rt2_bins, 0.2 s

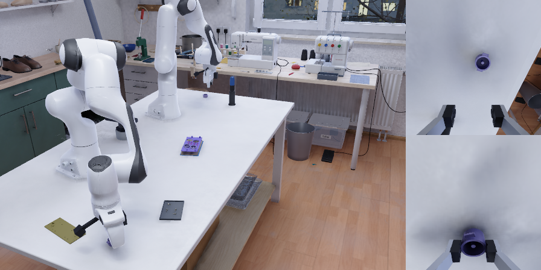R 466 -717 785, 0 0 -100, -80 60 1, 30. L 166 732 860, 1 -1 -100, -17 99 -1, 46. Camera 1158 -1452 1587, -40 82 -42, 91 42 -2

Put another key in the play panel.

0 128 128 128 128 128 128 191 110 133 113 127 128 151 107
